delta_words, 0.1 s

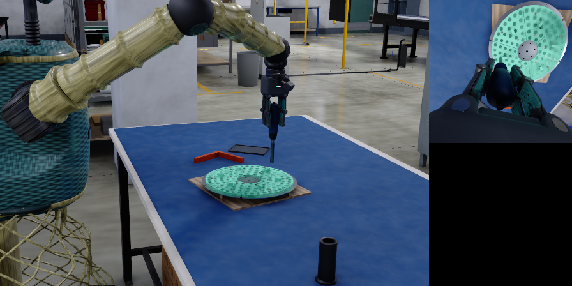R 196 437 1805, -1 100 0, -96 -1 -28, 34. Base. Camera 646, 0 27 96, 100 0 0

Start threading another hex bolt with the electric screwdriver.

R left 15 away 26 tipaway 0 close 10
